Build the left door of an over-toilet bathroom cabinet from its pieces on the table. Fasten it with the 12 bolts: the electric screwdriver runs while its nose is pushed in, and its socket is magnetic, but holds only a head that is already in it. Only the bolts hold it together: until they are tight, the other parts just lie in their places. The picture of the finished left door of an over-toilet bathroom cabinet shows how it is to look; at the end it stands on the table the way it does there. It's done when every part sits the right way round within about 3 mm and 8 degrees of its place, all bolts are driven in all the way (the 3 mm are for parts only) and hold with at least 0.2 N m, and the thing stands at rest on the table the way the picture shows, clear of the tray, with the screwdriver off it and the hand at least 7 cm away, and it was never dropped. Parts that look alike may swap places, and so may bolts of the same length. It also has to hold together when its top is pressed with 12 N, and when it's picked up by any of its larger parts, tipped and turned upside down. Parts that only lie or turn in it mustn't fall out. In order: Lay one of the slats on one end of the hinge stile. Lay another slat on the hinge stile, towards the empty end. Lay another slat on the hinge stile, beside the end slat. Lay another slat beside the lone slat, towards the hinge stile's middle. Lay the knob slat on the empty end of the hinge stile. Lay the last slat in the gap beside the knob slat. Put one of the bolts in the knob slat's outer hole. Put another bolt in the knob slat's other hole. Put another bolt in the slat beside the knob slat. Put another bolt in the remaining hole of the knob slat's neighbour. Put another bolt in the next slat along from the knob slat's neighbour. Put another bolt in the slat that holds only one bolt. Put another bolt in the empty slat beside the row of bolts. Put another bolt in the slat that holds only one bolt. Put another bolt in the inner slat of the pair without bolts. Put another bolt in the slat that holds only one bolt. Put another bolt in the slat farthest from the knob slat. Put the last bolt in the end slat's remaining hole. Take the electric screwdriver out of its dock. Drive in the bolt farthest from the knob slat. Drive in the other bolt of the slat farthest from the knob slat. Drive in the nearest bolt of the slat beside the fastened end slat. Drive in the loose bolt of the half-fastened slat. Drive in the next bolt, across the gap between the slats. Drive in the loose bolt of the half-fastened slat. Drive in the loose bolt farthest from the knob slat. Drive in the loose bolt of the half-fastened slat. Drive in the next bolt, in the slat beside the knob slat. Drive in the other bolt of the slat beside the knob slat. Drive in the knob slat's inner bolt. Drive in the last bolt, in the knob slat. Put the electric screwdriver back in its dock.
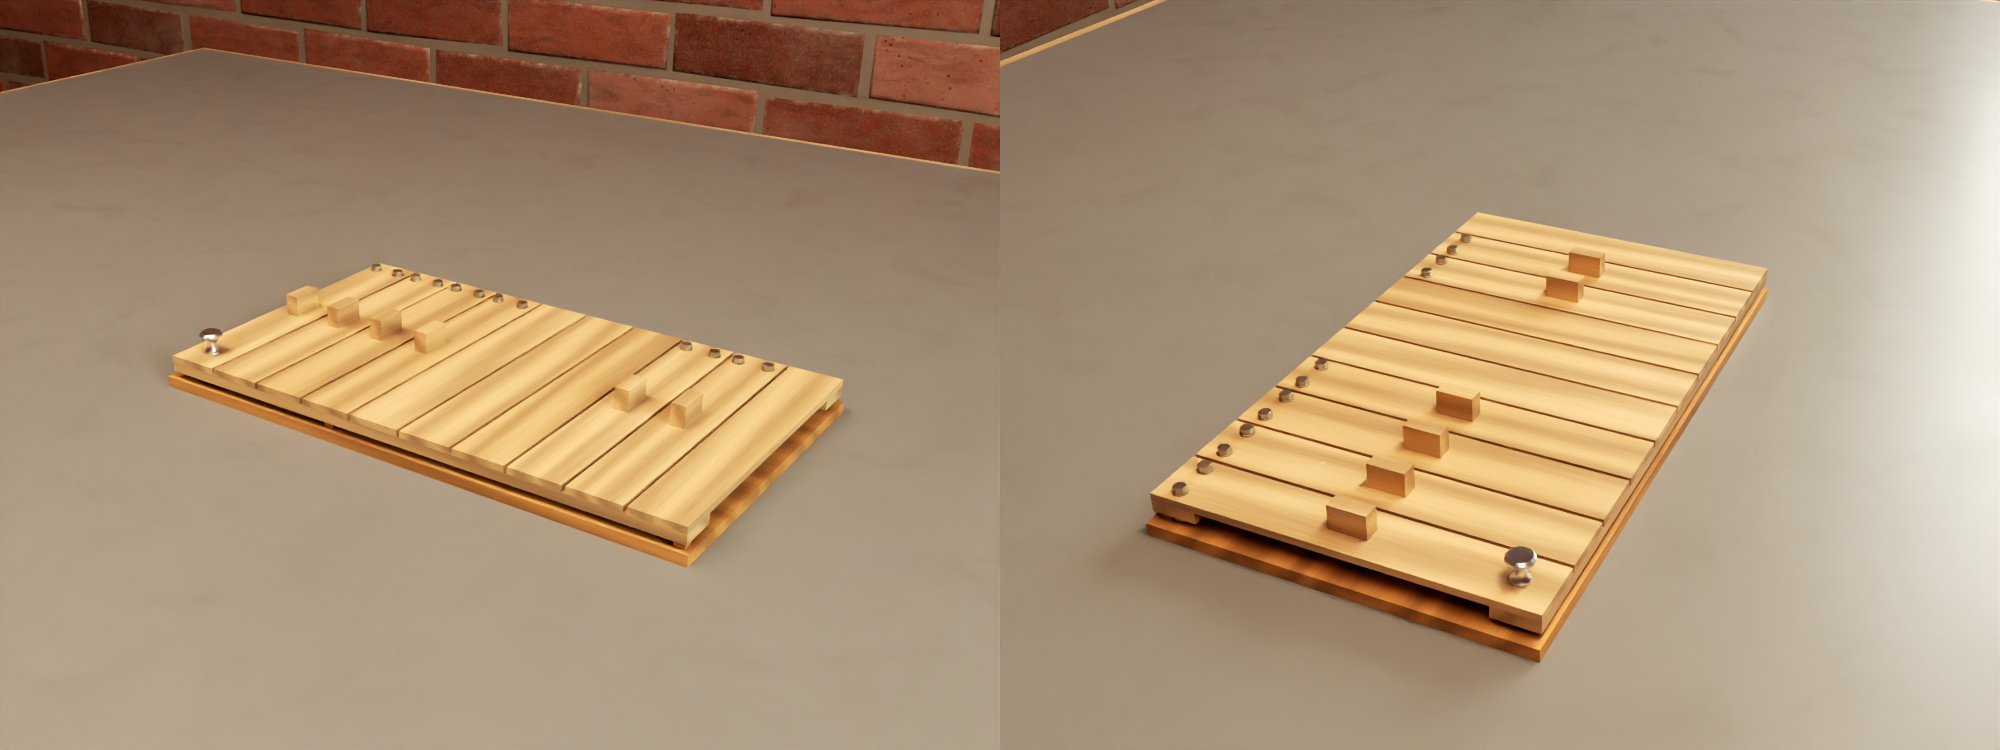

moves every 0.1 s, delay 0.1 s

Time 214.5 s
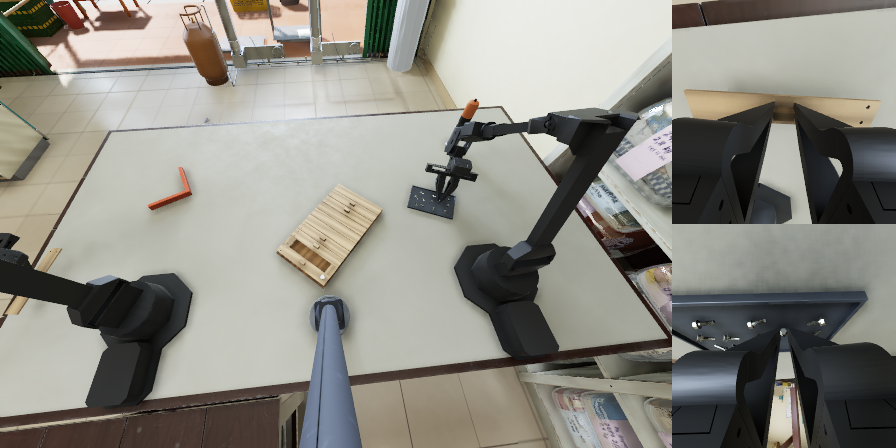C560 R588661366484580443597502475006 L303650300497600506504495600017 E494560

L558493551500557503500
L557495552500559503500
L556496554500561503500
L556496553501563503500
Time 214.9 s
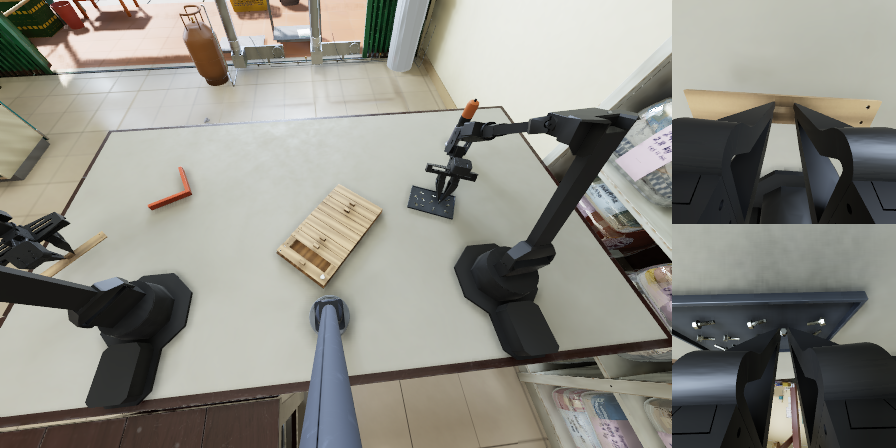C560 R588661366484580443597502475006 L321649316500600506562496578017 E494560

L557495551501563503500
L560495546502563503500
L563496543502562503500
L567496537502563503500
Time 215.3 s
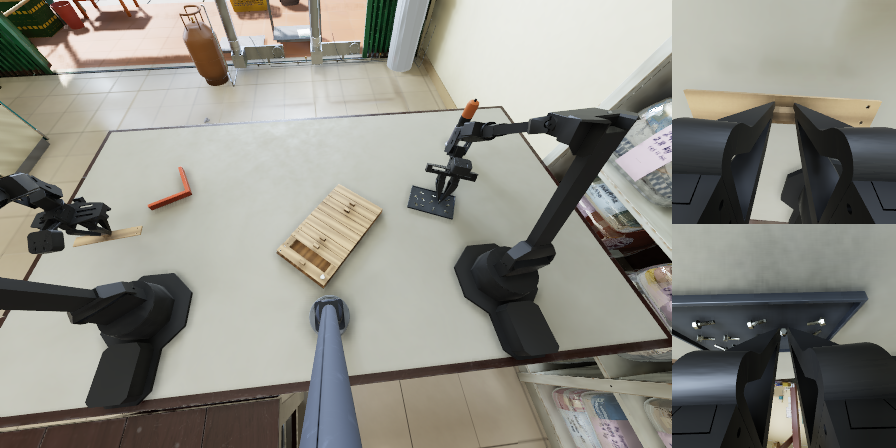C560 R588661366484580443597502475006 L340649331502600506598497520017 E494560

L570496532502563502500
L572496524503563502500
L574496517503563502500
L576496510503563502500
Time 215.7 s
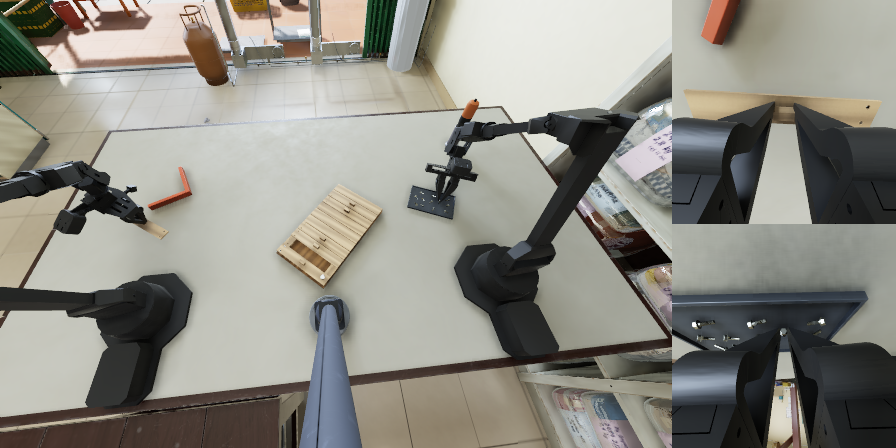C560 R588661366484580443597502475006 L361649340504600504588498452017 E494560

L577496504503563501500
L576495496503563501500
L575495490504563501500
L574495482504563500500
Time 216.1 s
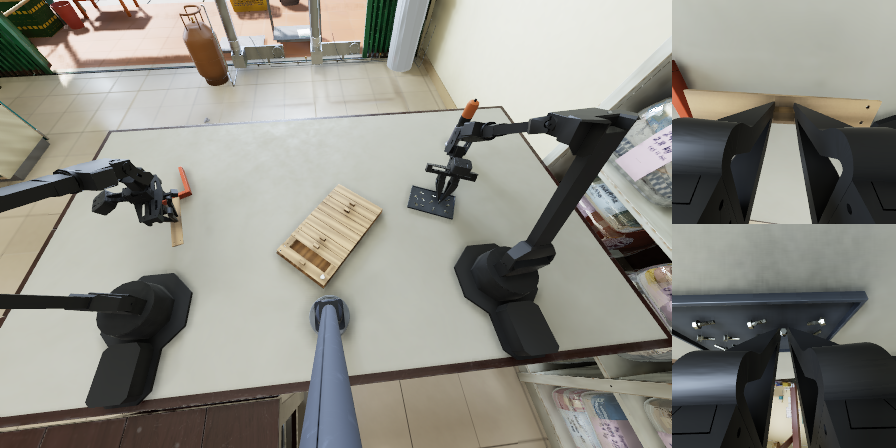C560 R588661366484580443597502475006 L385649341505600502536500407017 E494560

L572495477504563500500
L570496470504563500500
L567496464503562499500
L568495463503562499500
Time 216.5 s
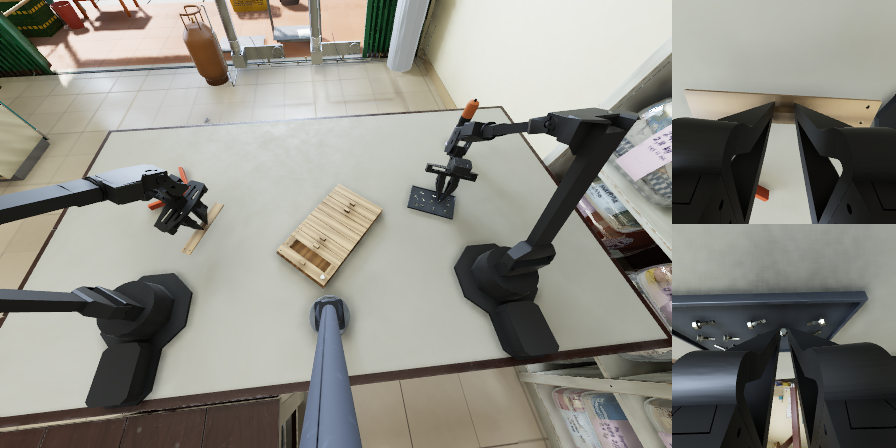C560 R588661366484580443597502475006 L408649334506600501468503405017 E494560

L570495467503562499500
L573494474504560499500
L576494481504557498500
L577493486504553498500
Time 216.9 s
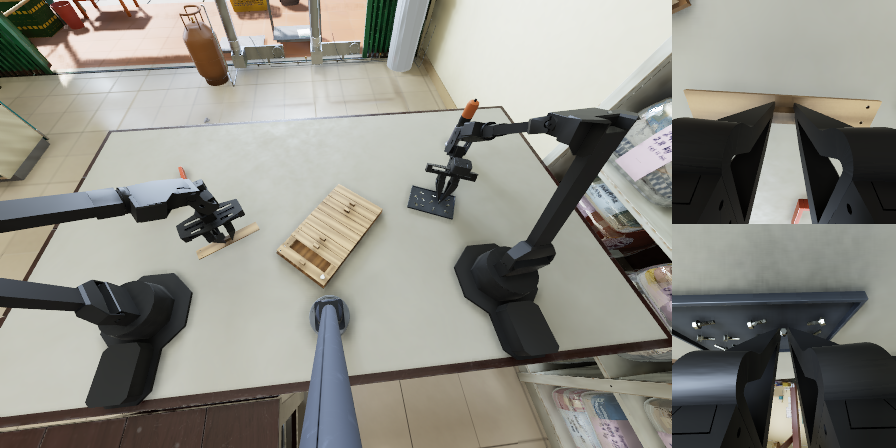C560 R588661366484580443597502475006 L429649323506600498415504447017 E494560

L579493490503549498500
L580493492503546498500
L580493494503544497500
L579493494503543497500
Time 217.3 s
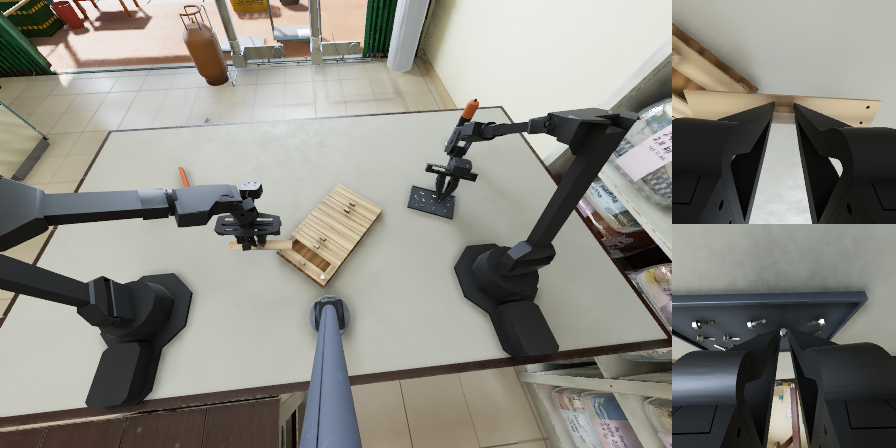C560 R588661366484580443597502475006 L452648319505600497400505499017 E494560

L578494495503541497500
L571497494502536497500
L563502493502531497500
L547505494502522497500
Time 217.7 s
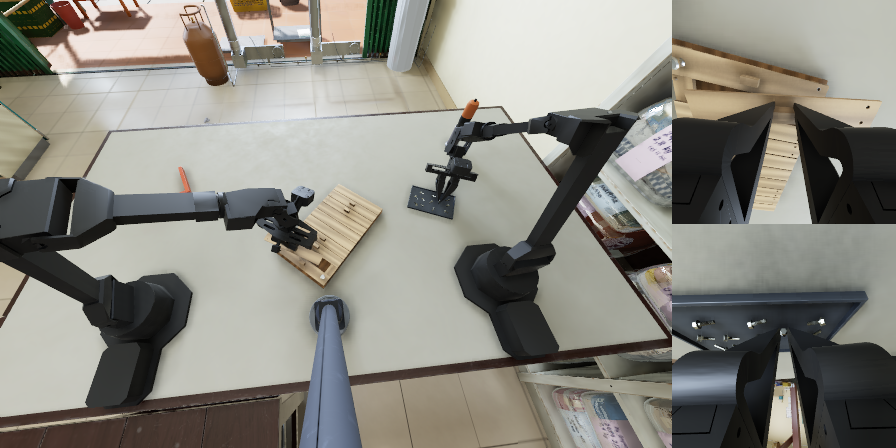C560 R588661366484580443597502475006 L474649317505600496409506541017 E494560

L531507495502513497500
L519505497
L512502499501503497500
hold
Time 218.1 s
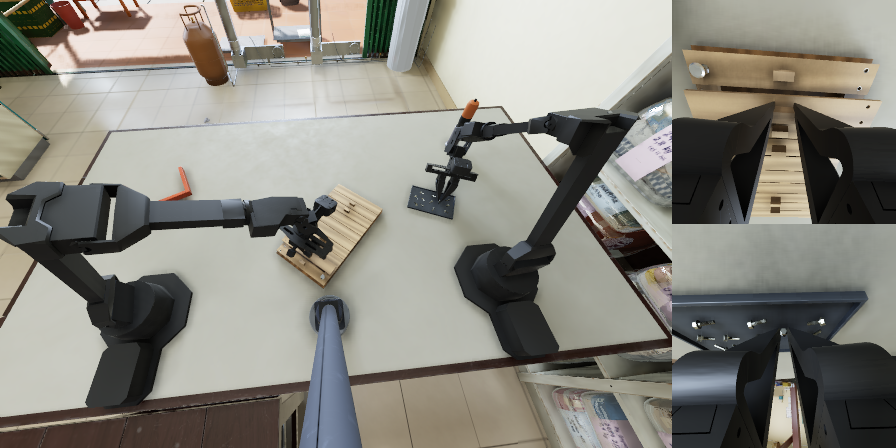C560 R588661366484580443597502475006 L482653315505600496416506554017 E494560

L508495500
hold
hold
hold
hold
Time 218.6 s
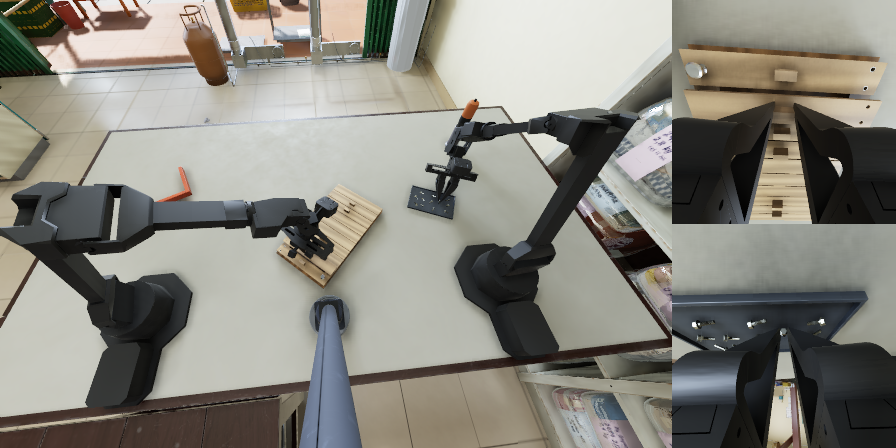C560 R588661366484580443597502475006 L482654315505600496416507554017 E494560

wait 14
L506493500
L504496500500501498500
L503499500500501499500
L502501500
L502501500
L502500501
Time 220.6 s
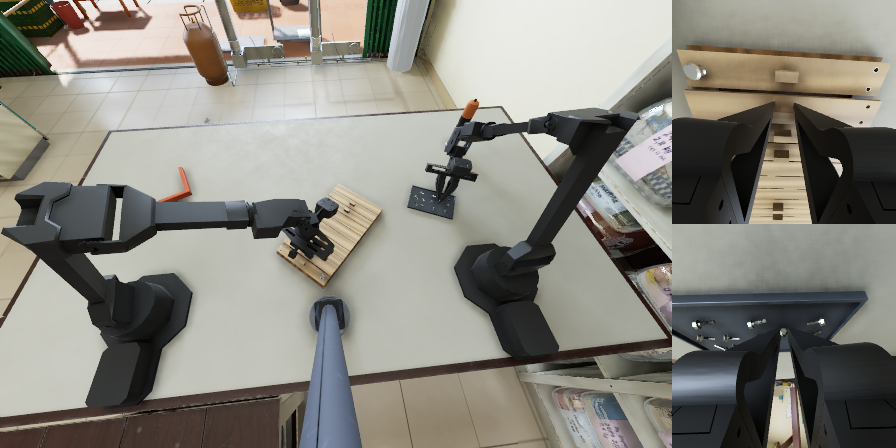C560 R588661366484580443597502475006 L482655315505600496417507555017 E494560

L502500500
hold
L501499500
L501500500500500499500
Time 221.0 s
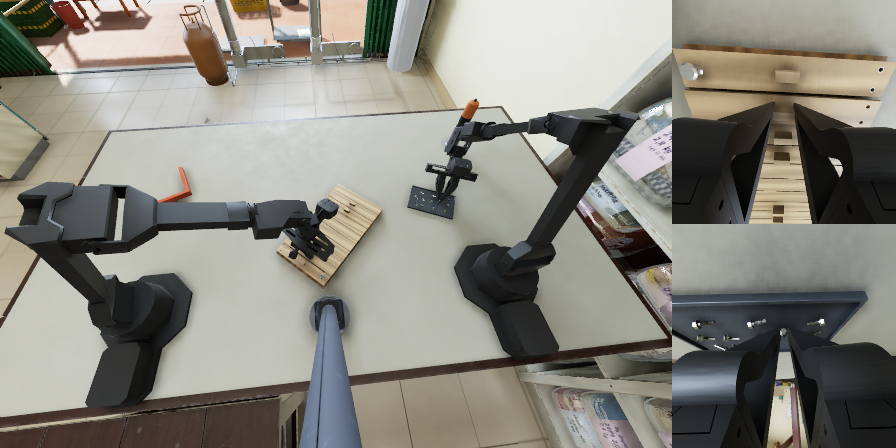C560 R588661366484580443597502475006 L483656315505600496417507555017 E494560

L500500500
L500500500
L500500500
hold
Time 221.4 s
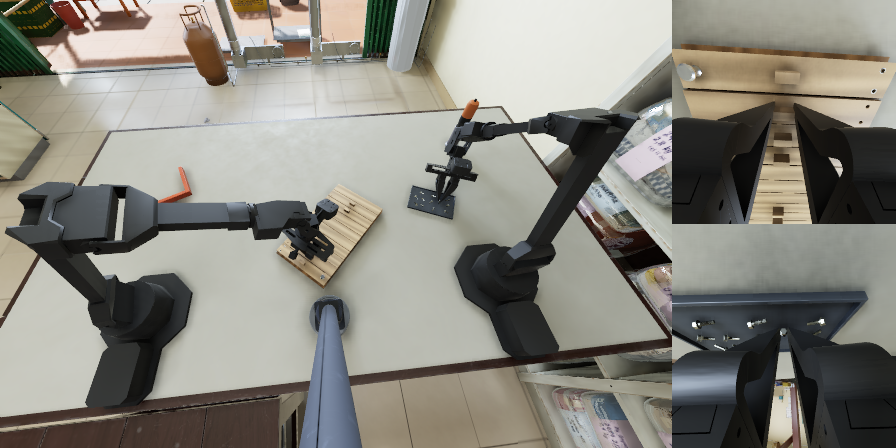C560 R588661366484580443597502475006 L482657315505600496416507555017 E494560

hold
hold
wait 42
L501499500500500500517
hold
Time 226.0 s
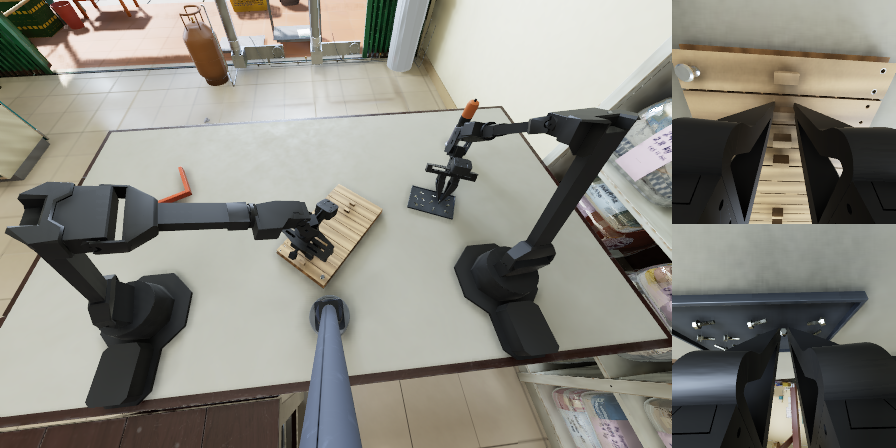C560 R588661366484580443597502475006 L482657315506600496416507554018 E494560

L501498500
hold
L505492499500501498500
L508483500501501496500
L509476501502501494500
L510471501
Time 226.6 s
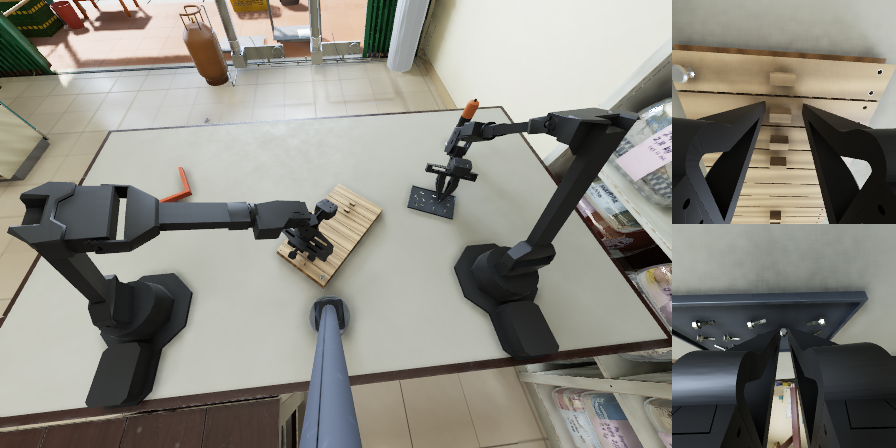C560 R588661366484580443597502475006 L482657315504600495416506554034 E494560

L509465501502501494500
L509461500
L502461502501495496500
L489467506500483497500
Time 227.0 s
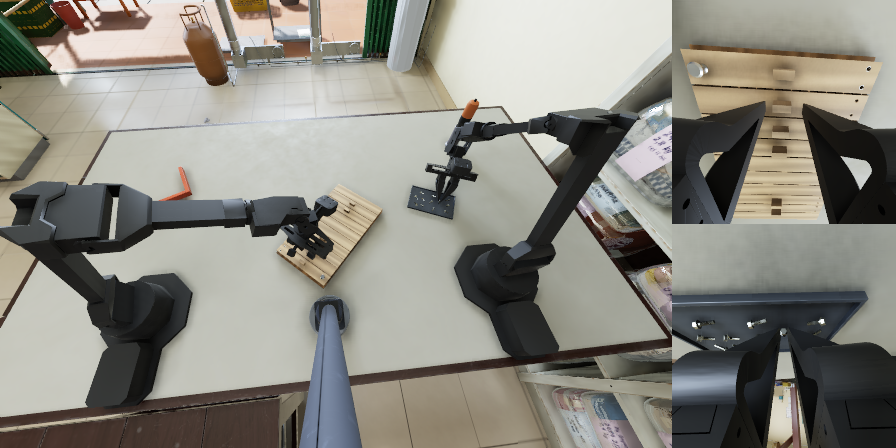C560 R588661366484580443597502475006 L482653315505600496416507554034 E494560

L474472511499467498500
L459475517499453498500
L450477521498443499500
L447476521498439499500
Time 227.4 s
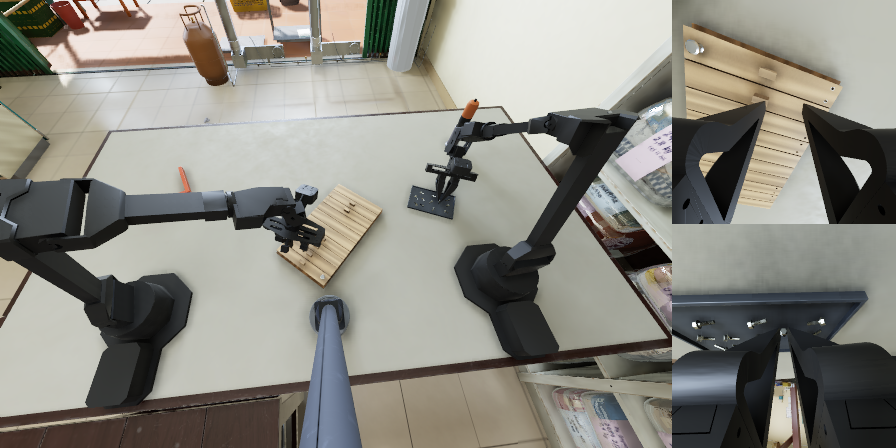C560 R588661366484580443597502475006 L474647318506600496402506521034 E494560

L446477520498438499500
L446478519498438499500
L446479518498438499500
L447480518498438499500
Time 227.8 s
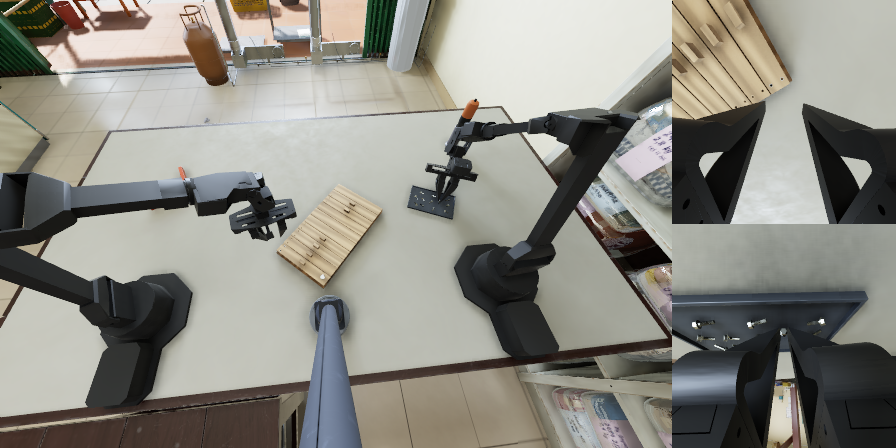C560 R588661366484580443597502475006 L457643323506600497412504454034 E494560

L448481518498438499500
L449481518498438500500
L449482517498438500500
L449482517498437500500
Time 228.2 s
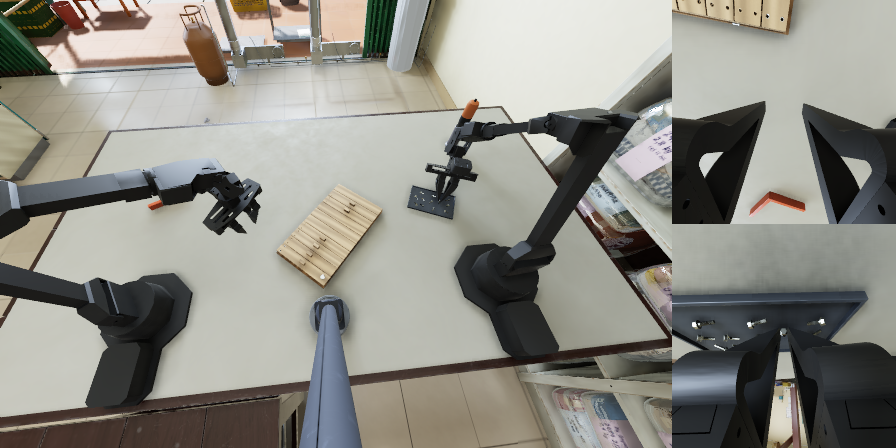C560 R588661366484580443597502475006 L441639329507600498462500407034 E494560

L449482517498437499500
L450482517499438499500
L450483517499438499500
L452483516499439499500
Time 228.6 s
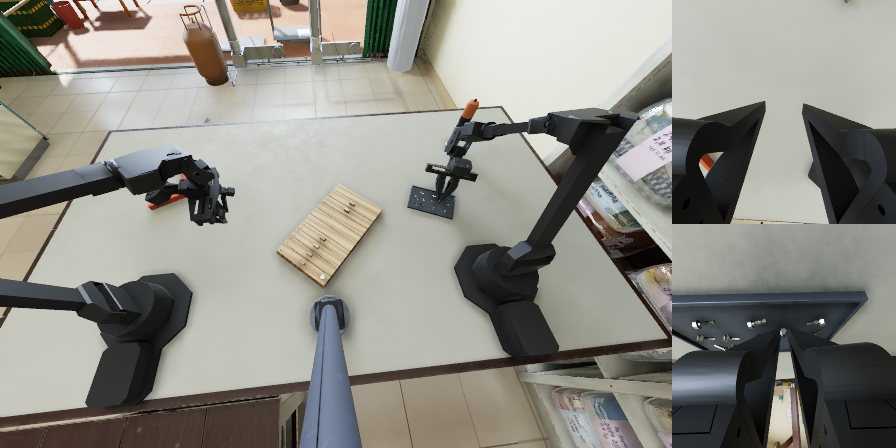C560 R588661366484580443597502475006 L425635334507600499531497405034 E494560

L454484515499442499500
L459485514499448499500
L467486512500457499500
L477486511501468498500
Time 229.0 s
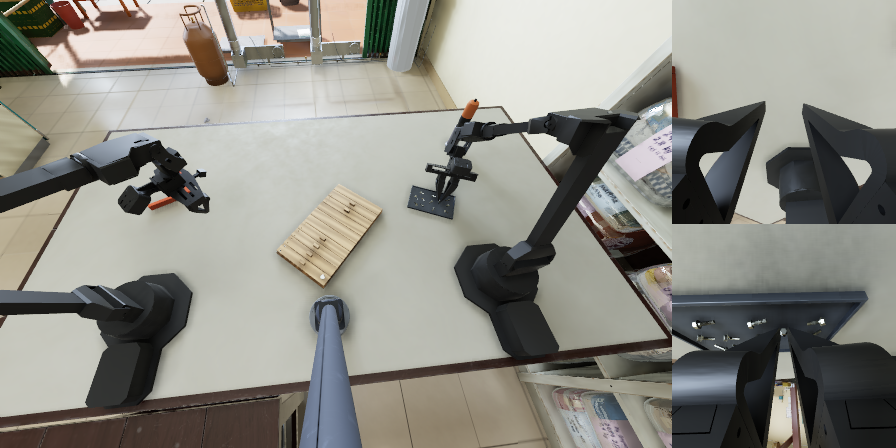C560 R588661366484580443597502475006 L411631339506600500581495442034 E494560

L485486510502479498500
L492487508503487498500
L496488507503492498500
hold
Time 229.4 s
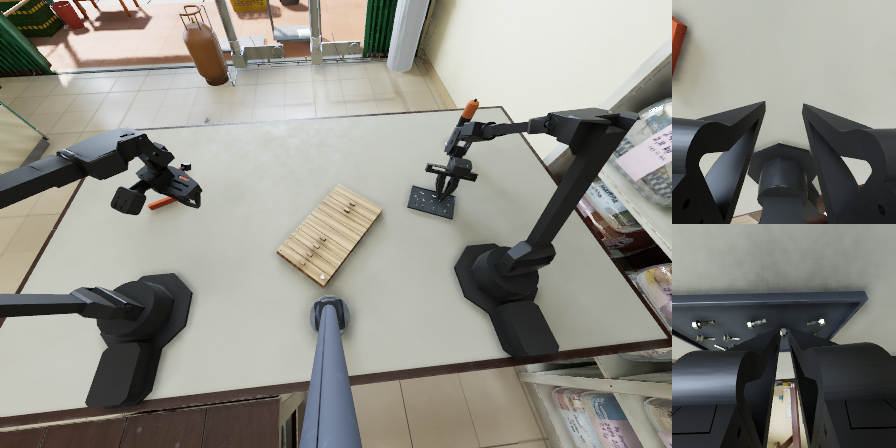C560 R588661366484580443597502475006 L406630340506600501593494462034 E494560

hold
hold
L500490505
hold
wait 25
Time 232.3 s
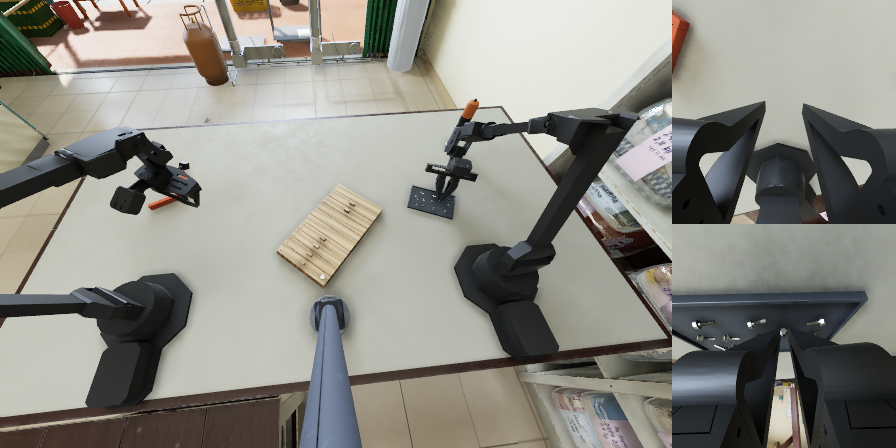C560 R588661366484580443597502475006 L406630340507600501593494464034 E494560

hold
R498498501
R498493502502500500500
R497488503
R498484503503500500500
R498480503
R498476504
R496472503504499500500
